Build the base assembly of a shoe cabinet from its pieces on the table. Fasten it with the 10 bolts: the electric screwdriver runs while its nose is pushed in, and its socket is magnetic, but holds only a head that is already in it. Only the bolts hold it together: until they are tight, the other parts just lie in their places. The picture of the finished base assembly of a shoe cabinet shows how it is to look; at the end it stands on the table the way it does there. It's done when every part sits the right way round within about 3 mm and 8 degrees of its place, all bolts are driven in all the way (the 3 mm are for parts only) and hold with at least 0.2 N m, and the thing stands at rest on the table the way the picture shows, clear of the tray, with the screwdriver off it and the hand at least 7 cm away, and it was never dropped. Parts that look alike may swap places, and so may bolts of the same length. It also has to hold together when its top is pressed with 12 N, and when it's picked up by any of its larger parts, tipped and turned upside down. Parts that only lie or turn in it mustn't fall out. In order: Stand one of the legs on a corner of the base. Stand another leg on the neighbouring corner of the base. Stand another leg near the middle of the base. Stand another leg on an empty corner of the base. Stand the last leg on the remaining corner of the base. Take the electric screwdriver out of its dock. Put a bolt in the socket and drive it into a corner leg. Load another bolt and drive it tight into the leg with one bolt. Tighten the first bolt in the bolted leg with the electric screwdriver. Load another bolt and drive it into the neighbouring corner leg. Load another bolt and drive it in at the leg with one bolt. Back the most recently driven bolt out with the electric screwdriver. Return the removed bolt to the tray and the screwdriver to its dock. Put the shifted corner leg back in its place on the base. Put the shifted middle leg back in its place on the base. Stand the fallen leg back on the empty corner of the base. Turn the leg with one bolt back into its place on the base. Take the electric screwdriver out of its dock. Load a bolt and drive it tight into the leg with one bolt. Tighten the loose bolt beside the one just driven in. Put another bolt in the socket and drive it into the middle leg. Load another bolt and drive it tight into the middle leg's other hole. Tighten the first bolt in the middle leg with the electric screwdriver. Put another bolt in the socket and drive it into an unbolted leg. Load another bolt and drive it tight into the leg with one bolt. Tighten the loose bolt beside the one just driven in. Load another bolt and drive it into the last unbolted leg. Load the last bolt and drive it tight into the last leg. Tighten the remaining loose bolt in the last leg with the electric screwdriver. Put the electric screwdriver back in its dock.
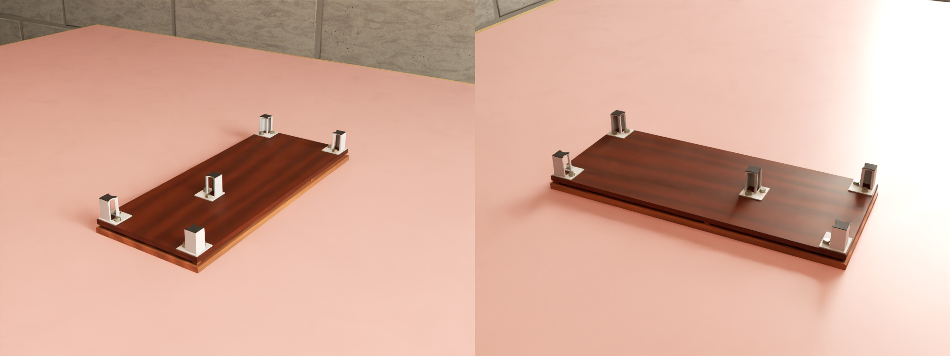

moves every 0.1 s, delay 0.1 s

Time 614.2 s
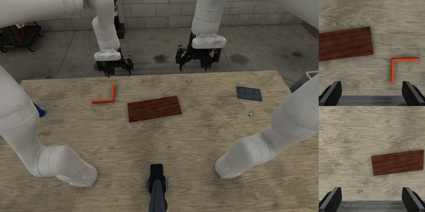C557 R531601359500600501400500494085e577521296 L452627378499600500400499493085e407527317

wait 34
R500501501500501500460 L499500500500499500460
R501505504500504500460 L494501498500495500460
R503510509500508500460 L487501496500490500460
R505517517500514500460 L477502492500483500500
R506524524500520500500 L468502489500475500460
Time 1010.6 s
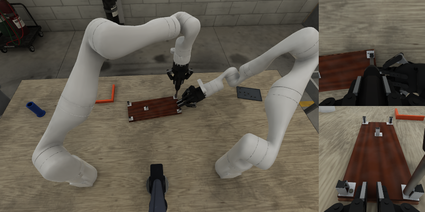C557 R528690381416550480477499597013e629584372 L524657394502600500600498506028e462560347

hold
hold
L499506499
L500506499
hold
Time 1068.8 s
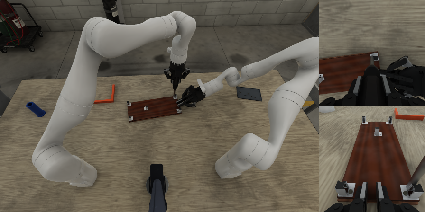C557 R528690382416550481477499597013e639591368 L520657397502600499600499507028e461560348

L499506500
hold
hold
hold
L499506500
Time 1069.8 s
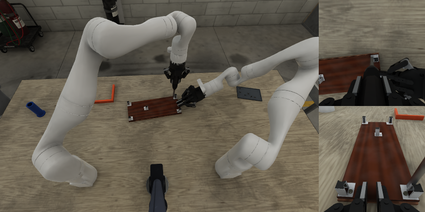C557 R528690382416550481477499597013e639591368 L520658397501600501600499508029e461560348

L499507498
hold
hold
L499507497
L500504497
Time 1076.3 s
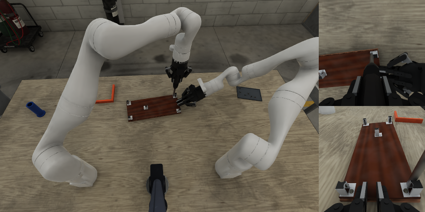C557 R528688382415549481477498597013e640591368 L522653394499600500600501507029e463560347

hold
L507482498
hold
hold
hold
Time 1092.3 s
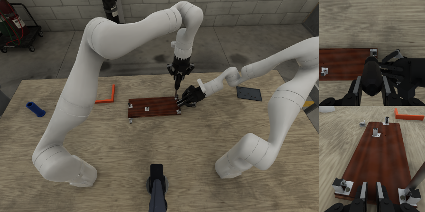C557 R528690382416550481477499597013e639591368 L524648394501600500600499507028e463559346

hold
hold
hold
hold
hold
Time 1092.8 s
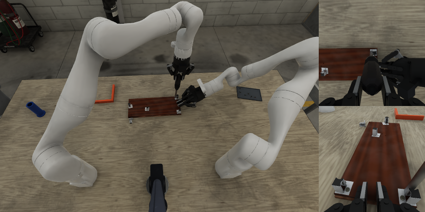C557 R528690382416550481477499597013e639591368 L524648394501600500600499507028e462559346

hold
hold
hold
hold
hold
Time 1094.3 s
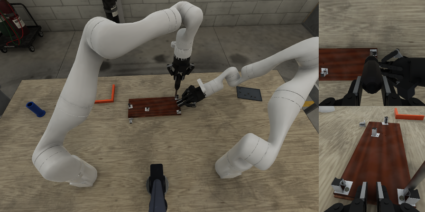C557 R528690382416550481477499597013e639591368 L524648394501600500600499507028e463559346

hold
hold
hold
hold
L500504500
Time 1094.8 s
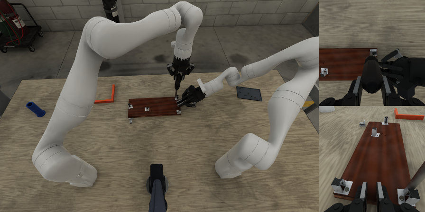C557 R528690382416550481477499597013e639591368 L524648394501600500600499507028e462558346

L499506500
L499508501
L499510501
L499510501
L499509501
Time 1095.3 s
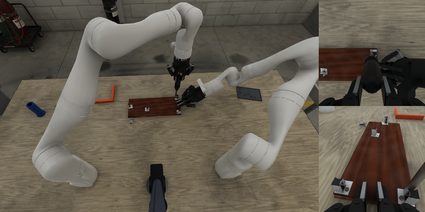C557 R528690382416550481477499597013e639591368 L524649394501600500600499507028e463559346

hold
hold
hold
hold
hold
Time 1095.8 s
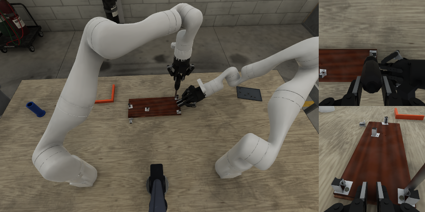C557 R528690382416550481477499597013e639591368 L524649394501600501600499508029e462558346

hold
hold
hold
hold
hold
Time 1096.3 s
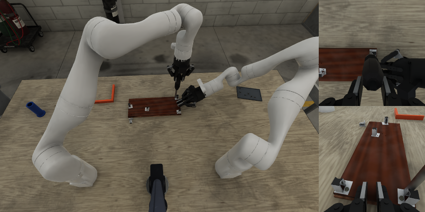C557 R528690382416550481477499597013e639591368 L524650393501600500600499507028e463559346

hold
hold
hold
hold
hold
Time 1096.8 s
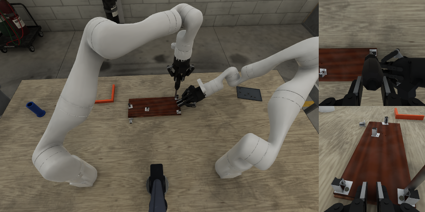C557 R528690382416550481477499597013e639591368 L524649393501600500600499506027e462559346

hold
hold
hold
hold
hold
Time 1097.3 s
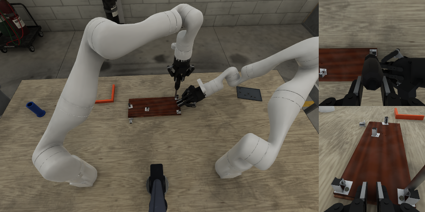C557 R528690382416550481477499597013e639591368 L524650393501600500600499506027e463559346

hold
hold
hold
hold
hold
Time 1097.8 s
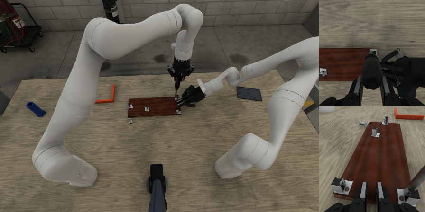C557 R528690382416550481477499597013e639591368 L524650393501600500600499506025e463559346

hold
hold
hold
hold
hold
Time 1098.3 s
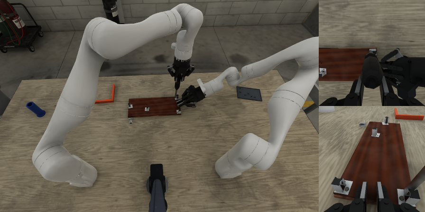C557 R528690382416550481477499597013e639591368 L524650393501600500600499506024e463559346

hold
hold
hold
L497506504
hold
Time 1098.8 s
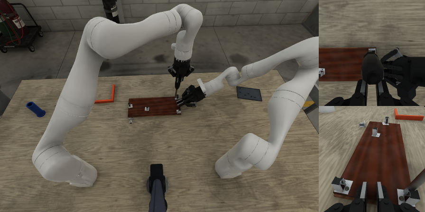C557 R528689382416550481477499597013e639591368 L524650393501600500600499506000e462558346

hold
hold
hold
hold
hold
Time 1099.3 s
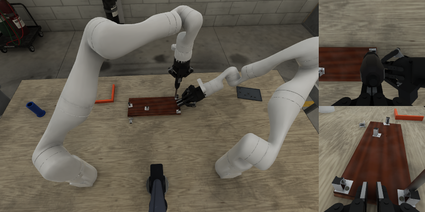C557 R528689382416550481477499597013e639591368 L524651393501600500600499506000e463559346

hold
hold
hold
hold
hold
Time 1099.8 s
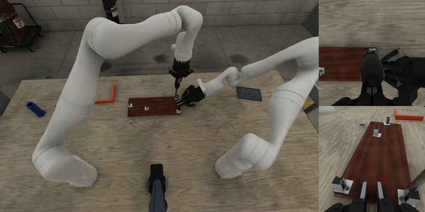C557 R528689382416550481477499597013e639591368 L524651393501600499600499506000e463559346

hold
hold
hold
hold
hold
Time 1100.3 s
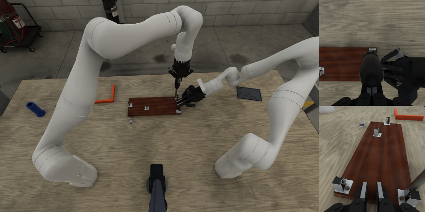C557 R528689382416550481477499597013e639591368 L524651393501600499600499506000e463559346

hold
L497500505
R500500500500500500500 L500500500500500500500
hold
hold
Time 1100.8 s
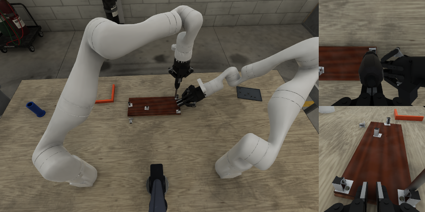C557 R528689382415550481477499597013e639591368 L525651392501600499600499506000e463559346

hold
hold
hold
hold
hold
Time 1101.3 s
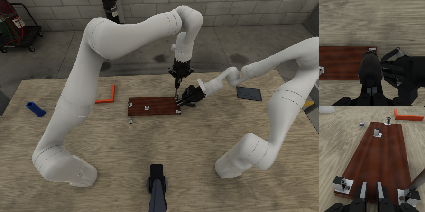C557 R528689382416550481477499597013e639591368 L525651392501600499600499506000e463559346

hold
hold
hold
hold
hold
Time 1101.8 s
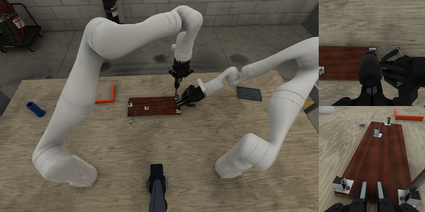C557 R528689382416550480477499597013e639591368 L524651393502600499600499506000e463559346

hold
hold
hold
hold
hold
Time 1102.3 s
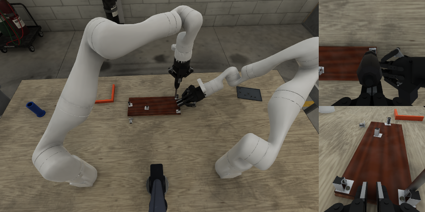C557 R528689382416550481477499597013e639591368 L524651393502600499600499506000e463559346

hold
hold
hold
hold
hold
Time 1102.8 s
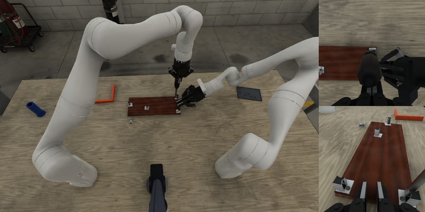C557 R528689382416550481477499597013e639591368 L524651393502600499600499506000e463559346

hold
hold
hold
hold
hold
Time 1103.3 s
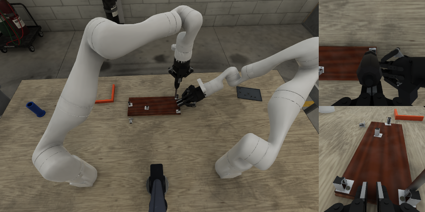C557 R528689382416550481477499597013e639591368 L524651393501600499600499506000e463559346

hold
hold
hold
hold
hold
